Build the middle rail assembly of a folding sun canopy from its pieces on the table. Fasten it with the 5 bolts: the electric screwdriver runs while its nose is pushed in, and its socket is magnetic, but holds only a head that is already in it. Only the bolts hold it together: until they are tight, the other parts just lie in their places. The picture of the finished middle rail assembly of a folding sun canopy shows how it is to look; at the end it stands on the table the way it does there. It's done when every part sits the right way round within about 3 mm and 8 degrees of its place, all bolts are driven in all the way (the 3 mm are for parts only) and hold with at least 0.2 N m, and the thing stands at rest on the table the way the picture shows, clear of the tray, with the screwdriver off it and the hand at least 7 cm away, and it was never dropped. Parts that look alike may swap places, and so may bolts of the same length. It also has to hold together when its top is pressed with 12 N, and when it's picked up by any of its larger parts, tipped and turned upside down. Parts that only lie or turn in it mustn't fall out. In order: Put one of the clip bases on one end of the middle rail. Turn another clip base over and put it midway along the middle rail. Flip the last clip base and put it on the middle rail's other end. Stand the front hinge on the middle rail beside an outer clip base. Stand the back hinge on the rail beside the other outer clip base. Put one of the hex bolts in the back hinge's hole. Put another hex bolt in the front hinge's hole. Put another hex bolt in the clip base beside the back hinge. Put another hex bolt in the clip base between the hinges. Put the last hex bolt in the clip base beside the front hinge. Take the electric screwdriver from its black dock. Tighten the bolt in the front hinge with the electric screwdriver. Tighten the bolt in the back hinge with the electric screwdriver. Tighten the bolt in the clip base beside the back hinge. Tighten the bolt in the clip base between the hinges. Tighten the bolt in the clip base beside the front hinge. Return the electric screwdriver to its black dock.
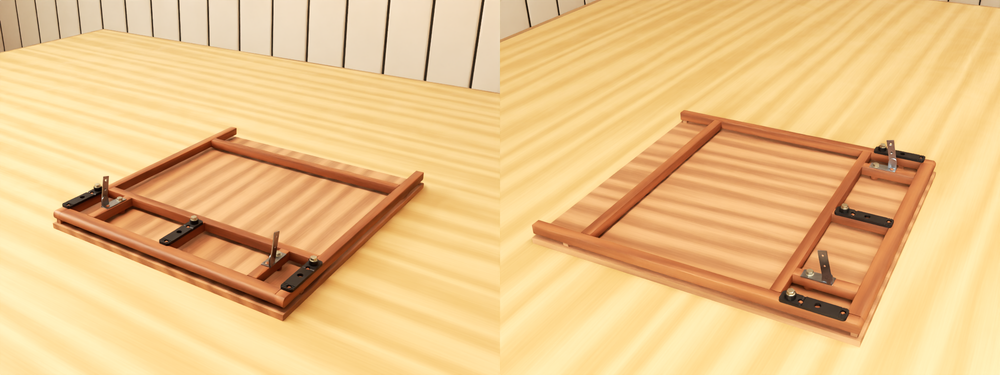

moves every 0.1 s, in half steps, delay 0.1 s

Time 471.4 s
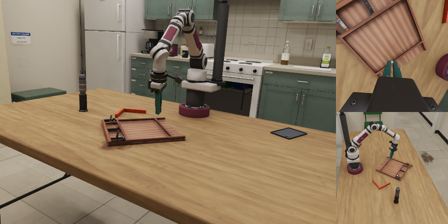C516 R491578532503597526532475591006

R393514491493518526500
R395522492492518525500
R398528491492518525500
R405534491493516524500
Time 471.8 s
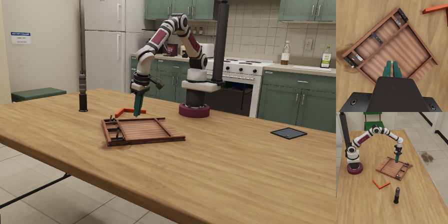C516 R469581530488597521547486587006

R418538492494514522500
R442532495495510516500
R467524496496506510500
R485514498
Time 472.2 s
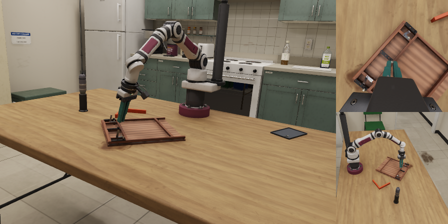C516 R455588529479596520557495582006

hold
hold
hold
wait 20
R500504500
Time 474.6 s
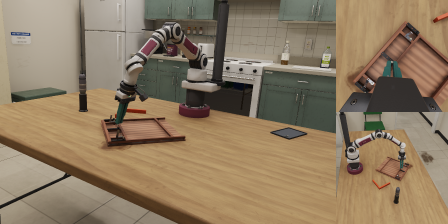C516 R454590529478596519557497582006

R503510499
R503512499501500498500
hold
hold
